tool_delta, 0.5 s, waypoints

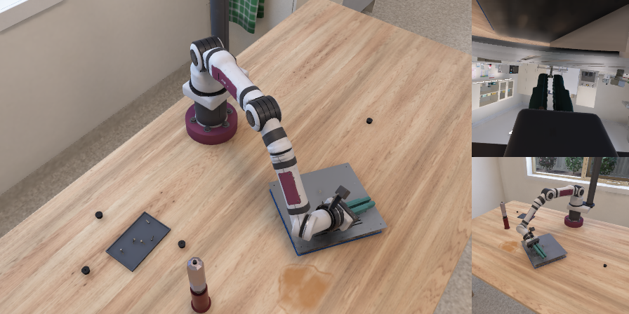R 367 930 605, 81 33 49, -52 2 85, 6. Camera 986, 1 77 63, 100 -1 0

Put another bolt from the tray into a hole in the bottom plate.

R504500501500500500494
